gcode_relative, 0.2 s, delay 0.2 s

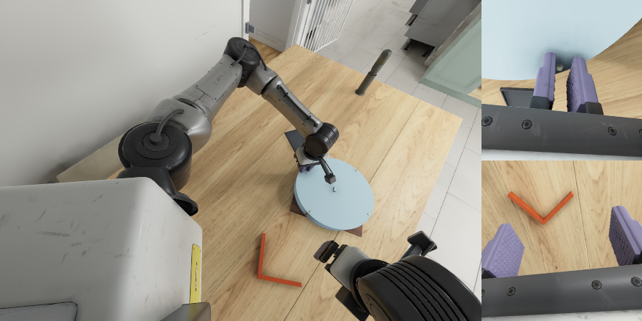R 362 38 274, 13 11 -98, 64 -77 0, 94. L 430 371 64, 0 0 -100, -99 -11 0, 16. Base. Camera 165 66 680, 4 49 -87, 100 -8 0

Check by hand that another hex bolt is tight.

T2 G91 G1 X0.0 Y0.0 Z0.0 A0.0 B-0.1 C-0.3 S16.0
